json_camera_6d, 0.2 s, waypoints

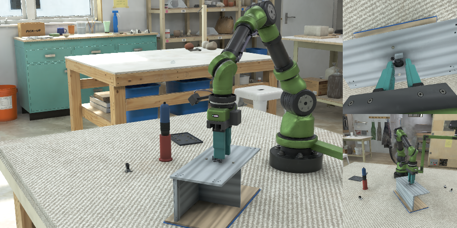R 132 99 1275, 2 97 23, 45 -21 87, 28. Camera 540, -2 -97 -23
{"arm": {"position": [0.132, 0.099, 1.275], "rotation": [-0.893, -0.088, 0.441, 0.450, -0.213, 0.867], "gripper": 0.028}}

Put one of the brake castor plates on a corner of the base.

{"arm": {"position": [0.132, 0.097, 1.274], "rotation": [-0.893, -0.088, 0.441, 0.450, -0.214, 0.867], "gripper": 0.034}}
